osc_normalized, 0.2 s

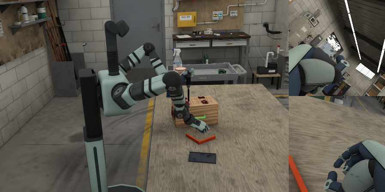R 510 -241 107, 36 39 -85, 73 -69 0, 3, tips 15 28 90, 15 51 91, 5 36 62, -8 34 56. L 581 33 389, 76 -57 30, -52 -82 -24, 0, tips 33 -54 86, 17 -30 64, 5 -27 61, -7 -26 56. Base. Camera -135 -1635 892, 20 92 -34, 97 -23 -5

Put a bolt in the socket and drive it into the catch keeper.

[-0.046, -0.176, -0.099, -0.159, 0.173, -0.280, 0.93, 0.000, 0.000, 0.000, 0.000, 0.000, 0.000, 0.000, 0.000, 0.000, 0.000, 0.000, 0.000, 0.001, 0.003, 0.000, 0.000, 0.000, 0.000, 1.00, 0.000, 0.000, 0.000, 0.000, 0.000, 0.000, 0.000, 0.000, 0.000, 0.000, 0.000, 0.000, 0.000, 0.000, 0.000]
